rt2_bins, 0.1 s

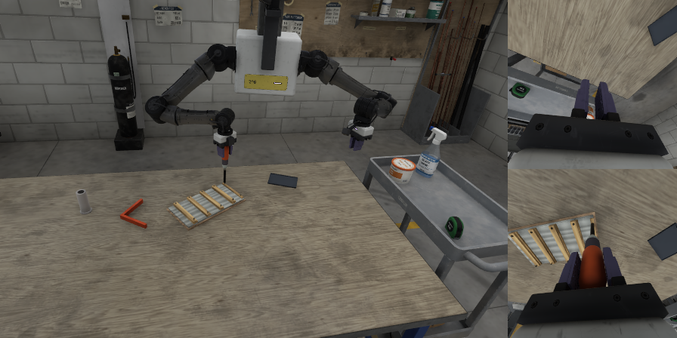R 320 -182 202, 0 1 -100, -67 74 0, 35. L 447 370 334, 0 0 -100, -88 -47 0, 14. Base. Camera 1647 -128 969, -84 5 -54, 2 100 6

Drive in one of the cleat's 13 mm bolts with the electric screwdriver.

0 128 128 127 128 128 128 255 128 128 128 128 128 128 217 128 128 128
